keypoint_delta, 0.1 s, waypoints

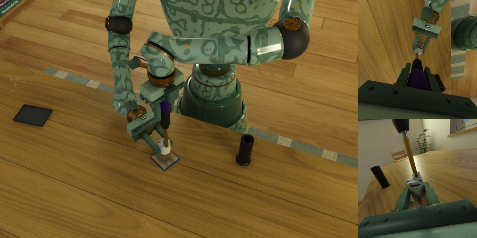R -61 925 673, 62 14 -77, -78 0 -63, 35. L -51 746 657, -1 100 0, 73 0 68, 35. Base. Camera 989, -1 76 65, 100 1 0

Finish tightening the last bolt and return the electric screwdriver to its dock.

R499500499496500497503500503 L500499501493501492507501507 B500500500
